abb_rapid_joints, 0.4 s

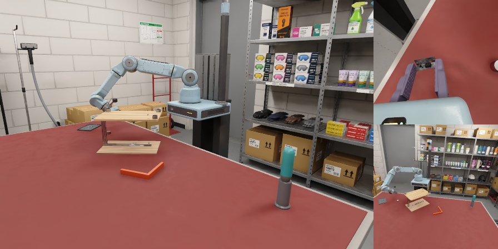R joints 42 73 13 70 -29 105 -16, 480 -243 72, -46 64 -61, 80 60 2, 36. Torso joints 587. Base. Camera 1219 1221 450, -66 -71 -26, -73 68 1
MoveAbsJ [42.4,73.3,12.8,69.9,-28.9,105.1,-15.9], vmax, fine, tool0;
g_MoveTo 36.4;
Set_torso [587.1];
Set_base [0.0,0.0,0.0];

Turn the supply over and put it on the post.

MoveAbsJ [36.0,63.2,17.0,80.4,-28.4,94.7,-14.9], vmax, fine, tool0;
g_MoveTo 30.6;
Set_base [0.0,0.2,0.0];
